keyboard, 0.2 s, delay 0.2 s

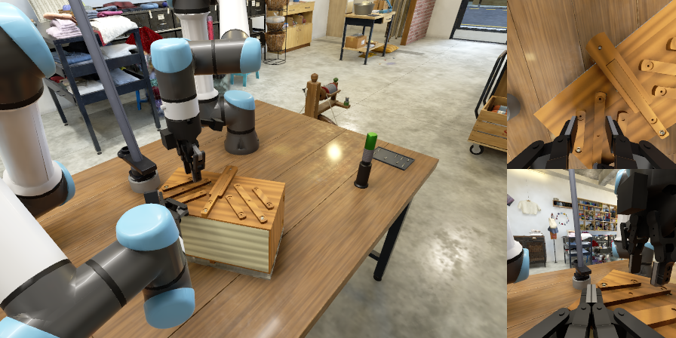R -234 430 508, -34 2 94, 94 0 34, 0. L -164 403 590, 0 100 0, 58 0 -81, 40. Camera 619, -1 57 82, 100 3 0

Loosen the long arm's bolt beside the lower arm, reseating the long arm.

L> d9 f2 w1 e1 x18
